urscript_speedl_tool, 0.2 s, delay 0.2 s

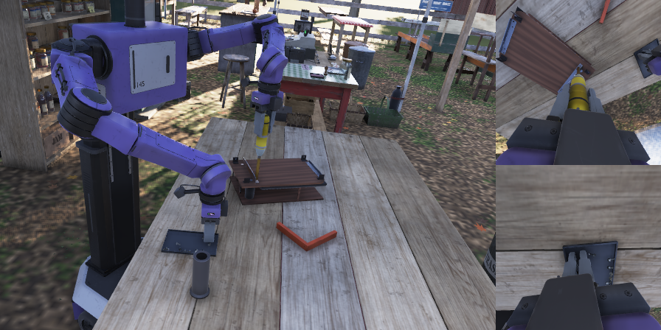R -44 670 868, 0 100 0, 8 0 -100, 8. L 92 425 1113, -1 100 -1, -73 -1 -68, 34. Base. Camera 685, 4 45 89, 100 -10 0

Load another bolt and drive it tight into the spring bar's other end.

speedl(in_tool([0.000, 0.000, 0.000, 0.00, 0.00, 0.00]), a=5) # right
rq_move(241) # right
speedl(in_tool([0.000, 0.000, 0.000, 0.00, 0.00, 0.00]), a=5) # left
rq_move(254) # left
set_base([0.000, 0.000, 0.00])
